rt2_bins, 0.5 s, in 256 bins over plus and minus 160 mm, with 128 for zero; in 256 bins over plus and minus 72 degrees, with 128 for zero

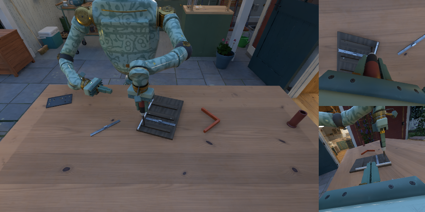R 444 -72 153, 27 96 -9, 96 -27 0, 2. L 577 120 152, 0 0 -100, -27 -96 0, 32. Base. Camera 1119 200 690, -72 0 -69, -1 100 1

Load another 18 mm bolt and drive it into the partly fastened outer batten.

0 128 128 128 128 128 128 255 128 128 136 128 128 131 205 128 128 128
